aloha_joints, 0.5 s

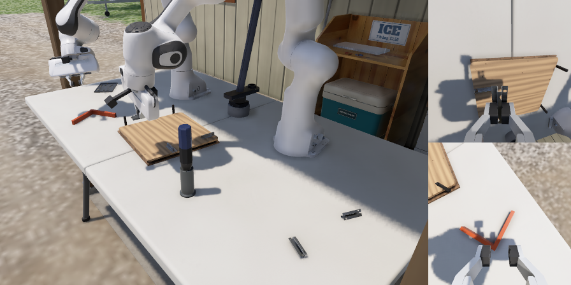R joints -14 10 1 136 57 44 -116, 563 -412 160, 22 54 -81, 85 -51 -11, 23. L joints 23 11 6 132 20 34 8, 525 85 176, -2 -23 -97, -8 -97 23, 5. Camera 945 966 587, -56 -67 -48, -77 64 0
[0.401, 0.184, 0.102, 2.307, 0.355, 0.591, 0.135, 0.06, -0.251, 0.175, 0.014, 2.375, 0.990, 0.761, -2.030, 0.28]

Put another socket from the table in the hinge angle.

[0.524, 0.320, 0.003, 2.333, 0.033, 0.481, 0.404, 0.00, -0.326, 0.178, -0.100, 2.445, 0.860, 0.669, -1.956, 0.28]
